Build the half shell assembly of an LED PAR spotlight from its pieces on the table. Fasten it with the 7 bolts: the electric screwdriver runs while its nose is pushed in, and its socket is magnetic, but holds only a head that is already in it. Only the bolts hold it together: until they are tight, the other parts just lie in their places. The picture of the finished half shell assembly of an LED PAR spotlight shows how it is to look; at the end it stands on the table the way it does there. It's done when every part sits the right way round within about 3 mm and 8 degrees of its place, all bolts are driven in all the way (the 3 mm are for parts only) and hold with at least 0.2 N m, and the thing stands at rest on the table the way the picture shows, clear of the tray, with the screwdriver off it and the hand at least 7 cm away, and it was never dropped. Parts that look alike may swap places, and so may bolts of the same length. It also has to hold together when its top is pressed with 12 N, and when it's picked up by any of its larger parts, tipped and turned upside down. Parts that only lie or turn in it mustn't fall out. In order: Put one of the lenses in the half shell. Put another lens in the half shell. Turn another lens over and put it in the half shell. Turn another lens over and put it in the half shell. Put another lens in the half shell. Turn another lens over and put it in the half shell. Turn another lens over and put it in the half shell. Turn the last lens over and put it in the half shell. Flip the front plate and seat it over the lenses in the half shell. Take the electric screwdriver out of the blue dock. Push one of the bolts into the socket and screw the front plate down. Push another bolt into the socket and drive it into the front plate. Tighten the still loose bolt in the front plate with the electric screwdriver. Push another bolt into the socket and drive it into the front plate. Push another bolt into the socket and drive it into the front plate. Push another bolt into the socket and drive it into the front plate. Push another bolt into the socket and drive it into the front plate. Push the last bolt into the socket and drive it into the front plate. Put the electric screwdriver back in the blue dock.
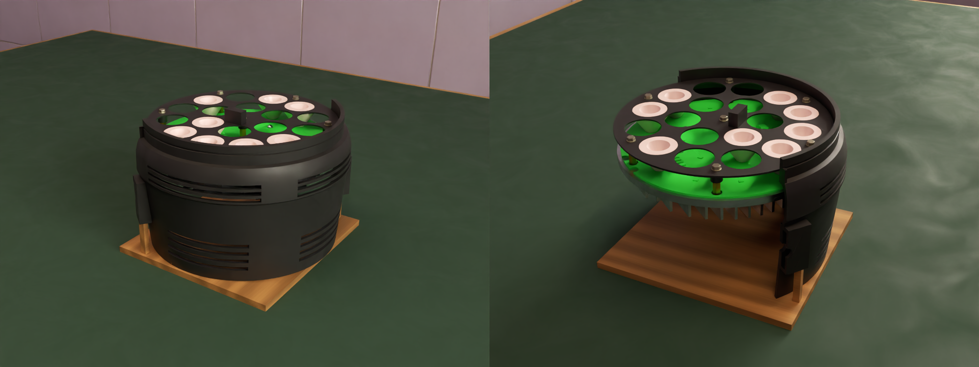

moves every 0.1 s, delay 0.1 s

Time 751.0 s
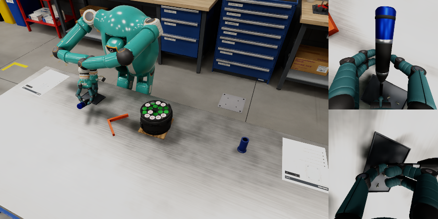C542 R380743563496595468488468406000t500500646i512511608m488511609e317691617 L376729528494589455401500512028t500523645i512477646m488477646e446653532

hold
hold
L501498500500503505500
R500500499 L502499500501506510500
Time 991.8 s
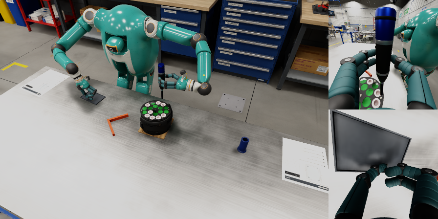C542 R376743554532594492592467476000t500500646i512511608m488511609e315688620 L497674511409501541541500591028t500523645i512478646m488478646e548643555

R508500499
R508500497
R507500496
R505500495
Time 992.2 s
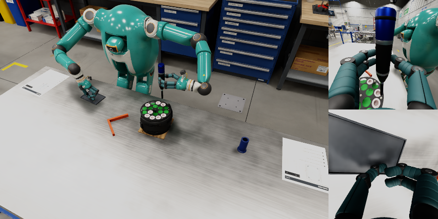C542 R380743553532594492591467476000t500500646i512511608m488511609e317689618 L497674511409501541541500591028t500523645i512478646m488478646e548643555

R503499497
R500497499
R497493501
R492490501
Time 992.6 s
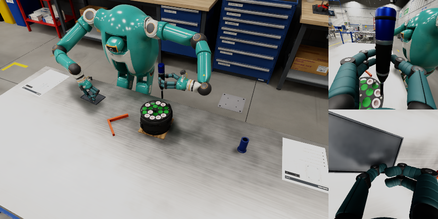C542 R380741552532594492591467476000t500500646i512511608m488511609e317688617 L497674511409501541541500591028t500523645i512478646m488478646e548643555

R482491499
R475494497
R476496497
R482498497
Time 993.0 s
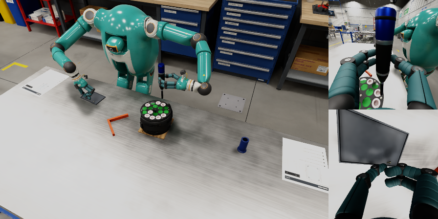C542 R371738551532594492591467476000t500500646i512511608m488511609e314685620 L497674511409501541541500591028t500523645i512478646m488478646e548643555

R491499498
hold
hold
hold
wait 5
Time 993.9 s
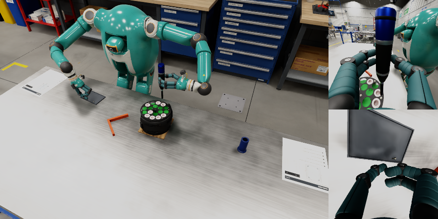C542 R369738550532594492591467476000t500500646i512511608m488511609e313684620 L497674511409501541541500591028t500523645i512478646m488478646e548643555

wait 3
Lt500476491
hold
hold
Lt500476490
hold
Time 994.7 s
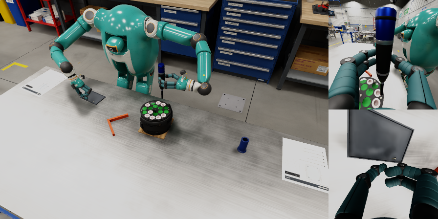C542 R369738550532594492591467476000t500500646i512511608m488511609e313684620 L497674511409501541541500591028t500524645i512478646m488478646e548643555

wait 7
R500500501500503500500 L497497501498500500500
R501500501500506500500 L494494502494500499500
R500500501500505500500 L487491504486501498500
R500500501 L478489507479503496500t500475490
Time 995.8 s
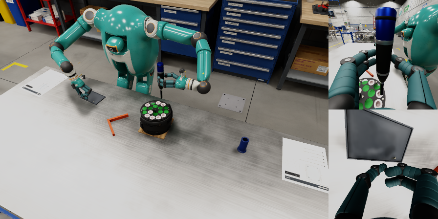C542 R369738551531594490590467471000t500500646i512511608m488511609e313685621 L495672512409506541541508591028t500524645i512478646m488478646e549639557

R500500501500501500500 L470488510472505495500
L465488512466507494500
L462489512463510494500
L461489512464512494500m500520492
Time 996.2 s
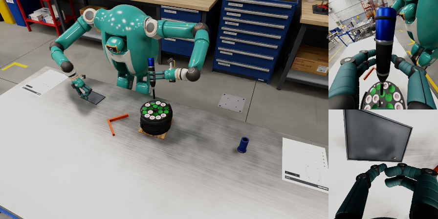C542 R369738551531594490590467470000t500500646i512511608m488511609e313685621 L480669517415533541552544573028t500524645i512478646m488479646e550628561

L461489513465514493500
L462490513466516493500
L464495513467519493500
L466502512469521492500
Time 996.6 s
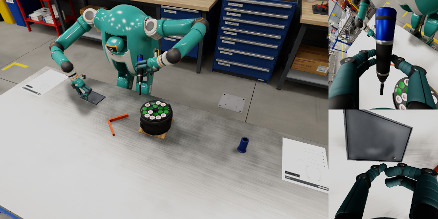C542 R369738551531594490590467470000t500500646i512511608m488511609e313685621 L464666522430562536571564529028t500524645i512478646m488479646e549625561

L470512510471523491500
L472521509472524491500
L475527509475526490500
L476530508476528489500
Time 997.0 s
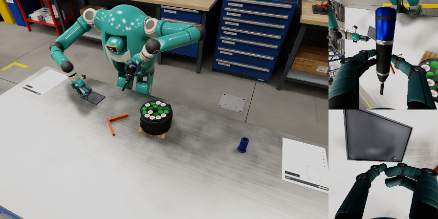C542 R369738551531595490590467470000t500500646i512511608m488511609e313685621 L453674525449581528580556482028t500524645i512478646m488479646e545630554

L476532507478529489500
L476532507481530488500
L476531508483531486500
L476531508485532485500e450517469
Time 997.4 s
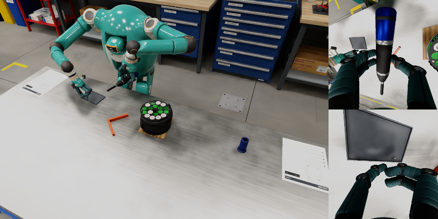C542 R369738551531595490590467470000t500500646i512511608m488511609e313685621 L444688528476595517569529434028t500524645i512478646m488479646e532639540

L476531508487532484500
L476532509489532484500
L475532509492532483500
L475533508494532481500e435513487
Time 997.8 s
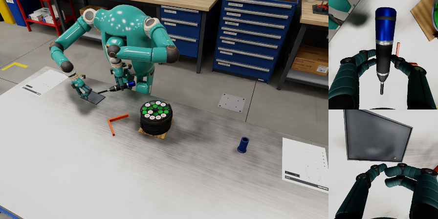C542 R369738551531595490590467470000t500500646i512511608m488511609e313685621 L434703531505600504533502405028t500524645i512478646m488478646e509647528

L475532508497532480500e433499492
L476531509499531480500e431490497
L477528509500526482500e436489503
L479527509500521485500e444498508
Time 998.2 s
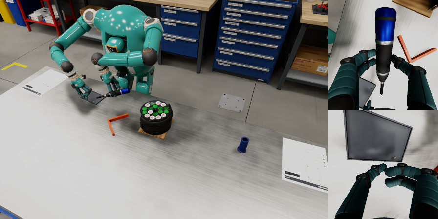C542 R369738551531595490590467470000t500500646i512511608m488511609e313685621 L423718535536593491482497402028t500524645i512478646m488478646e473648524

L481520507500513491500
L484516506501507495500
L488510504
L492505503
